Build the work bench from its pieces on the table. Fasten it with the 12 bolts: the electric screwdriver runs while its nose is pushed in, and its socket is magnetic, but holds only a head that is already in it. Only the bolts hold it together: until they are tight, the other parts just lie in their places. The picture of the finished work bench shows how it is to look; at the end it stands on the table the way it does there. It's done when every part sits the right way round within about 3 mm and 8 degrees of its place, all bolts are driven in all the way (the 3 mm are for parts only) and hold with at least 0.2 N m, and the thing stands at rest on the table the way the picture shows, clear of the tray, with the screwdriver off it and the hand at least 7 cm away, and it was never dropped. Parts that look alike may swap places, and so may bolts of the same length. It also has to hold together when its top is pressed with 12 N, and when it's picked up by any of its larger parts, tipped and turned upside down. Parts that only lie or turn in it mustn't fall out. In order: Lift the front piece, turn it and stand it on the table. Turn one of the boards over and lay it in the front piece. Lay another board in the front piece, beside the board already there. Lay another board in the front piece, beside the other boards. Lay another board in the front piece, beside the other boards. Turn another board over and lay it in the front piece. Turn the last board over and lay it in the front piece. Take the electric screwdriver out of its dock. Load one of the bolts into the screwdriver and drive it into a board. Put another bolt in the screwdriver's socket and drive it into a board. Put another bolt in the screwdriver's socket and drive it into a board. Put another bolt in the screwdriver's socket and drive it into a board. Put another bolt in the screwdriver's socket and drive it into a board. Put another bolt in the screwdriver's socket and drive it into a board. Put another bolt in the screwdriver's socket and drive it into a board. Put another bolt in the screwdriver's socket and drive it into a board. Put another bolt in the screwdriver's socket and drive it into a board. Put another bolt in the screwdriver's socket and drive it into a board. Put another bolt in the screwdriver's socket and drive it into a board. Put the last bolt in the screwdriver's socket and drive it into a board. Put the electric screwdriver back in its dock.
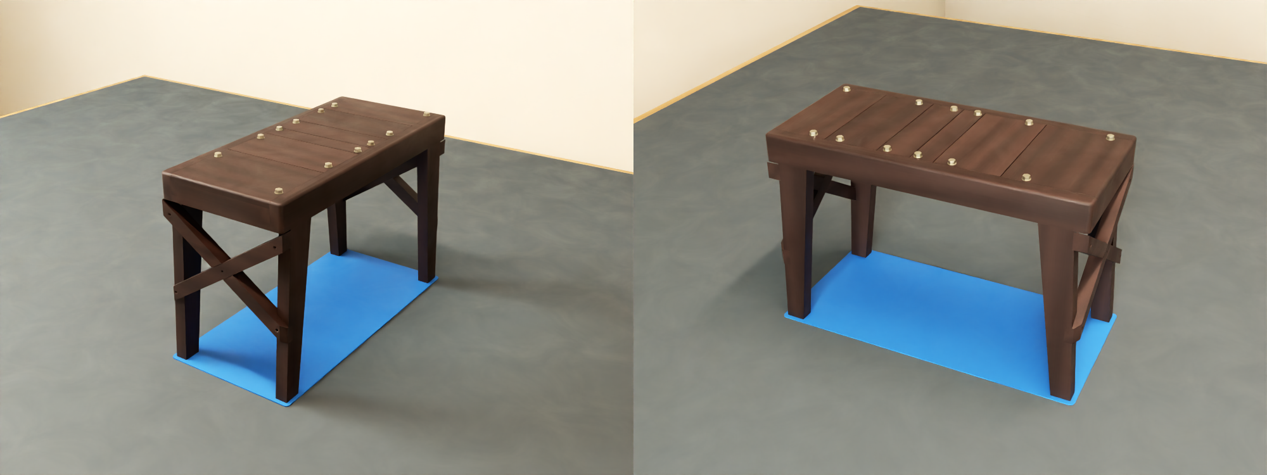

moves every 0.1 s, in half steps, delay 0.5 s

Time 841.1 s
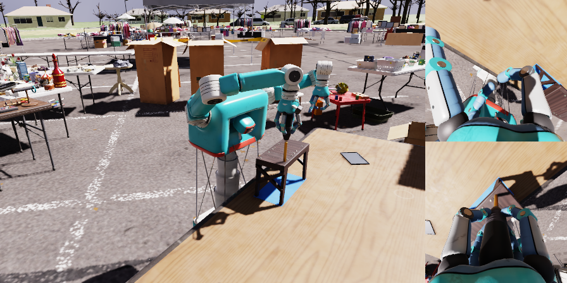C523 R569606518500600500419500559027t500480622i521500623m500521622r480500622e498564519 L636616621500600500570500428011t500512611i596500608m500488611r404500609e651586688

Rt501523487m504468480
Rt501523487m504468480
Rt501523487m504468480
Rt501523487m504468480
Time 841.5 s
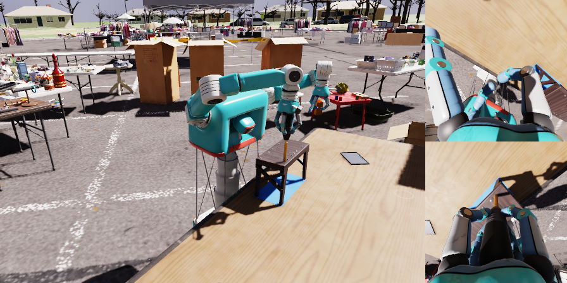C523 R569606518500600500419500558028t500480622i521500623m500521622r480500622e498565519 L636616621500600500570500428011t500512611i596500608m500488611r404500609e651586688

R499502502t501523487m504468480
R499498502t501523487m504468480
R499492502t501523487m504468480
R498488499t501523487m504468480
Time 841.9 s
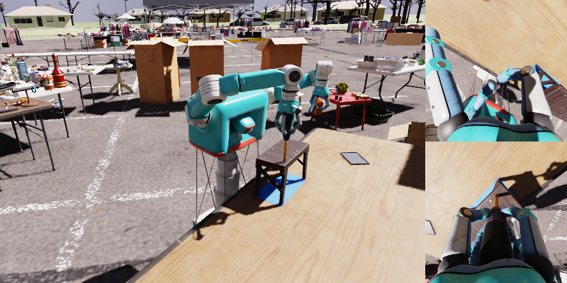C523 R569606518500600500419500559028t500480622i521500623m500521622r480500622e498565519 L636616621500600500570500428011t500512611i596500608m500488611r404500609e651586688

R499484502t501523487m504468480
R498476503m504468479
R499472504t501523487m504468479
R499476502m504468479
R499482502m504468479
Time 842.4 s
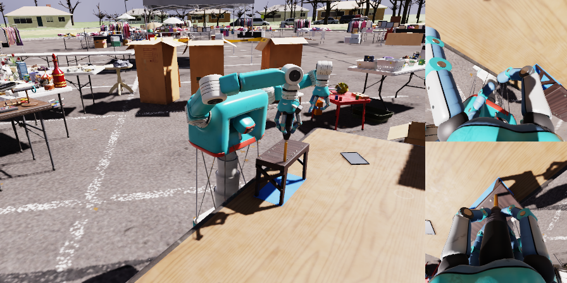C523 R569605518499600500419499559028t500480622i521500623m500521622r480500622e498564519 L636616621500600500570500428011t500512611i596500608m500488611r404500609e651586688

R499486502m504468479
R499488502m504468479
Rm504468479
Rm504468479 L499498502
